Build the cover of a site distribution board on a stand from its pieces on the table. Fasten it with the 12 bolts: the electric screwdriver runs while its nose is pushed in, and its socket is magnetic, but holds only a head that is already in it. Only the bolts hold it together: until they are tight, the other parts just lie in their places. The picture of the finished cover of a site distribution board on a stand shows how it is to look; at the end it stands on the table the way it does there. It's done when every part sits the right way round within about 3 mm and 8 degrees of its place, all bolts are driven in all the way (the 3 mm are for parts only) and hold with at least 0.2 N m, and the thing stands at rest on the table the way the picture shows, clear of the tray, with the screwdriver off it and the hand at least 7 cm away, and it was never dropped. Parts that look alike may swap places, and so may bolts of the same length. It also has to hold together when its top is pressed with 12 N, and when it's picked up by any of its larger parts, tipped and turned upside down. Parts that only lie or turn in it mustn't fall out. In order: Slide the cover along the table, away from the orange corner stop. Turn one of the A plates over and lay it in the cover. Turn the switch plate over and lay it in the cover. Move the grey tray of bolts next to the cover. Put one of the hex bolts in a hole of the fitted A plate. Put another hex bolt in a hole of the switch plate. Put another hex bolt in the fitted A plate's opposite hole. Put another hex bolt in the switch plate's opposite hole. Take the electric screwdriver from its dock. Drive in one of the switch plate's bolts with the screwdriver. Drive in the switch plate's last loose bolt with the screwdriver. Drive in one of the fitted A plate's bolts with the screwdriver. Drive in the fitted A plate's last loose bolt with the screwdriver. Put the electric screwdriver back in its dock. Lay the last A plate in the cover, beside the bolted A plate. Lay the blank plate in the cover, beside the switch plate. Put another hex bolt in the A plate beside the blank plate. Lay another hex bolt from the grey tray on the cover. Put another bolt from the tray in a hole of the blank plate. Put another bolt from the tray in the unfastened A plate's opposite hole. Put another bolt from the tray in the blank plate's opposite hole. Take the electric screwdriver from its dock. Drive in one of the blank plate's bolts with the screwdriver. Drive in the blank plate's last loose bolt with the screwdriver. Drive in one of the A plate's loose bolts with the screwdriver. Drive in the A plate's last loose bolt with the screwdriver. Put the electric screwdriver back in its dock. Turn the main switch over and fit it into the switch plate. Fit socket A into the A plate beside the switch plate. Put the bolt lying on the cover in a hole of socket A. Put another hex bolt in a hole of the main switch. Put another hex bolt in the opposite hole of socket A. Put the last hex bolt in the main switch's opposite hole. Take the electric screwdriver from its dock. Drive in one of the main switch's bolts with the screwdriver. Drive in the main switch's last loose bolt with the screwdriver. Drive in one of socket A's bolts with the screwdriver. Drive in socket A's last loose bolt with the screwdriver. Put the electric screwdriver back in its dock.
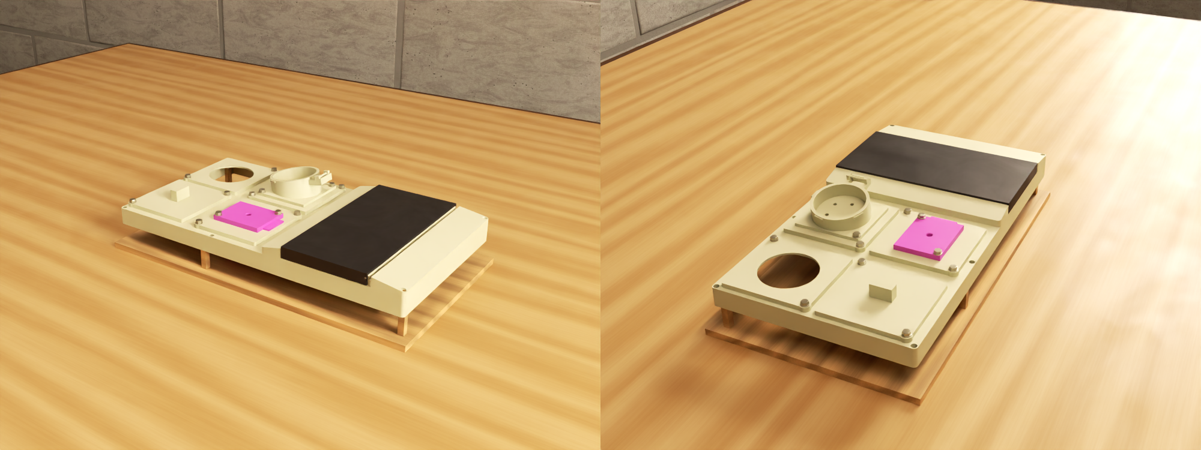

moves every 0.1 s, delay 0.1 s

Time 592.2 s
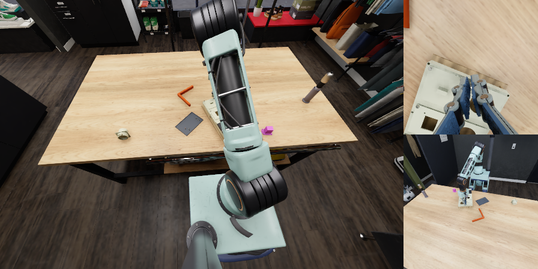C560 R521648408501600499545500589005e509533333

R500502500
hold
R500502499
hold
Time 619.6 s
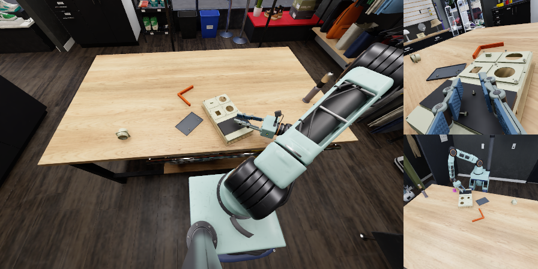C560 R551645359414520546547501588032e595546315

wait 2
R500501500500500500490
R500503500
R501505501500499500481
R501505501
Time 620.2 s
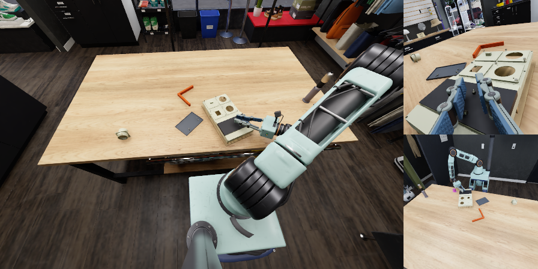C560 R551646359413520546547501588019e595547315

R500504500
R500503500
R500503500
R500503500
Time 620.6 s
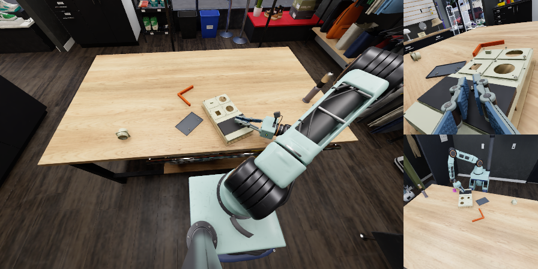C560 R551648359413520545546501589011e596548316

R500503500
R500503500
R500503500
R500500500
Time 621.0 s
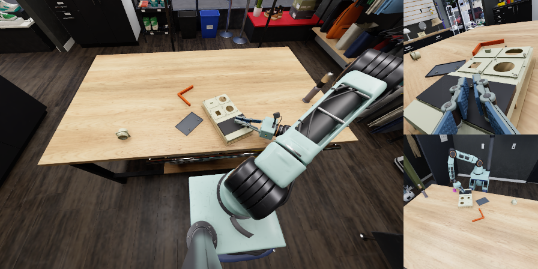C560 R551649359413520545546501589011e596550316

hold
hold
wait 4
R500500500500500500494
R500500500500500500494
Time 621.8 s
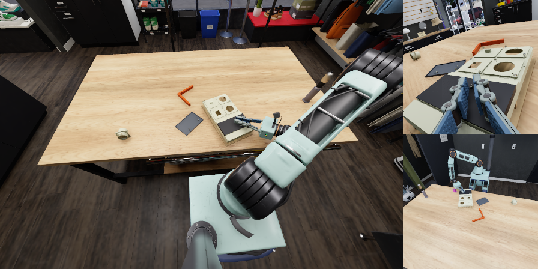C560 R551649359413520545546501589011e596550316

R500500500500500500490
hold
hold
hold
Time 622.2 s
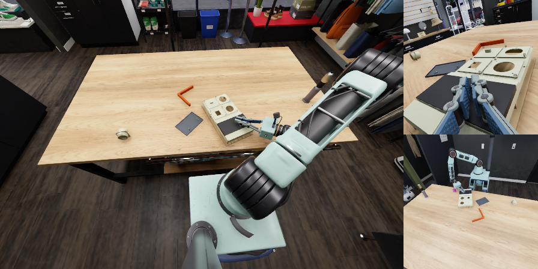C560 R551649359413520545547501589006e596550316

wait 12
R500499500
R500496500
R498492502499500498500
R496489505497500495500
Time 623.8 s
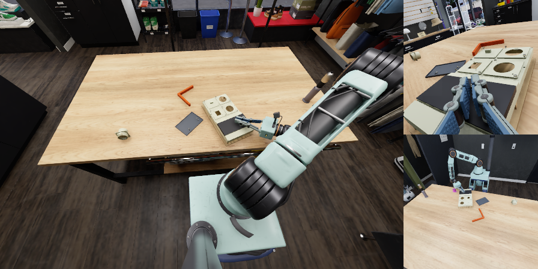C560 R551649359413520545547501589006e596549316

R491489511494500488500
R484491519489499480500
R478495525486499474500
R476497530484499470500
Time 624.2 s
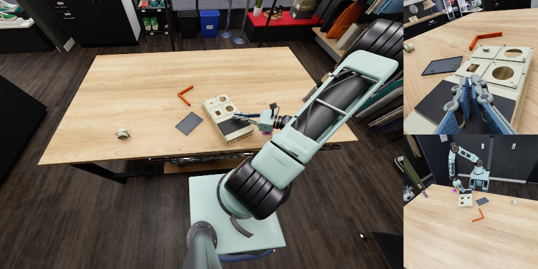C560 R548645362417534544547501588006e583534317

R476497530483500469500
R477496530483500469500
R478496529485500469500
R480496528486500471500
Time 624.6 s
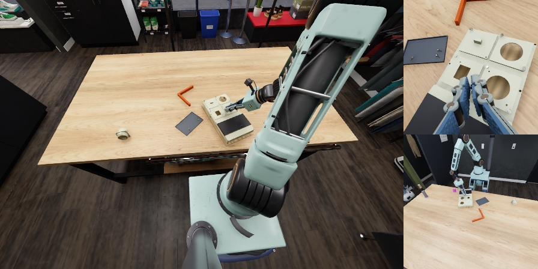C560 R537643376445580526546503589006e551514315

R480497527487500473500
R479499527487500473500
R481502524488500476500
R488508516492500483500
